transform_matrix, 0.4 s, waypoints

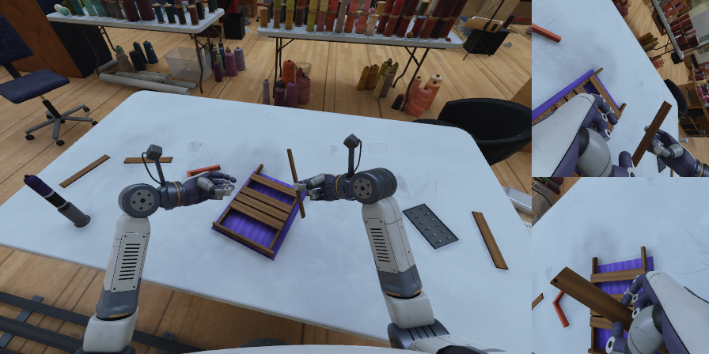R 520 -103 183, 16 91 -37, 65 -38 -65, 14, tips 17 27 107, 17 67 107, 6 45 62, -10 43 56, -22 42 51. L 491 54 233, -6 -99 -12, -85 -1 52, 26, tips 16 -18 106, 16 -76 107, 6 -43 74, -10 -40 66, -21 -39 60. Base. Head -3 49. Camera 128 -4 683, 65 -3 -76, -5 -100 0
right matrix: 0.740 0.653 0.161 0.520 0.140 -0.383 0.913 -0.103 0.658 -0.653 -0.374 0.183; gripper: 0.014; thumb: 0.017 0.027 0.107; index: 0.017 0.067 0.107; middle: 0.006 0.045 0.062; ring: -0.010 0.043 0.056; little: -0.022 0.042 0.051
left matrix: 0.521 -0.851 -0.065 0.491 -0.135 -0.007 -0.991 0.054 0.843 0.524 -0.118 0.233; gripper: 0.026; thumb: 0.016 -0.018 0.106; index: 0.016 -0.076 0.107; middle: 0.006 -0.043 0.074; ring: -0.010 -0.040 0.066; little: -0.021 -0.039 0.060
base: 0.000 0.000 0.000
head: -0.047 0.862

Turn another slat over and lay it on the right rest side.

right matrix: 0.614 0.788 0.051 0.497 0.045 -0.099 0.994 -0.023 0.788 -0.608 -0.096 0.212; gripper: 0.000; thumb: 0.018 0.035 0.104; index: 0.019 0.058 0.103
left matrix: 0.572 -0.820 -0.008 0.497 -0.006 0.006 -1.000 0.034 0.820 0.572 -0.002 0.241; thumb: 0.016 -0.018 0.107; index: 0.016 -0.076 0.108
